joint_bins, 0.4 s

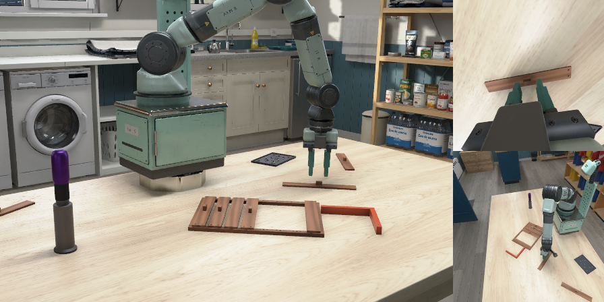R joints -43 54 10 109 -24 19 119, 284 318 807, 0 0 -100, -73 -69 0, 32. Camera 1345 -839 1243, -77 59 -24, 61 79 1

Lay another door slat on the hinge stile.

127 130 127 126 128 127 128 77
